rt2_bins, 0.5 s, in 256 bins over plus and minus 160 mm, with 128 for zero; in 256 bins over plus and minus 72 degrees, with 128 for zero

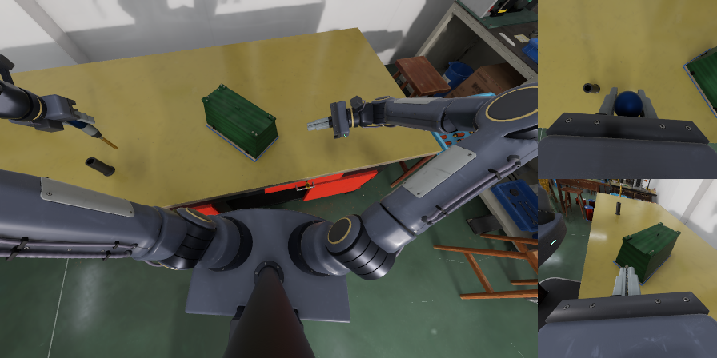R 464 -127 947, -1 92 -38, 96 12 27, 2. L 362 566 1053, 45 14 -88, 28 -96 -1, 35. Base. Camera 31 3 1469, 39 2 -92, 5 -100 0

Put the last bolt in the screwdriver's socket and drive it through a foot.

0 119 154 144 148 155 122 255 143 34 141 128 128 123 255 128 128 128
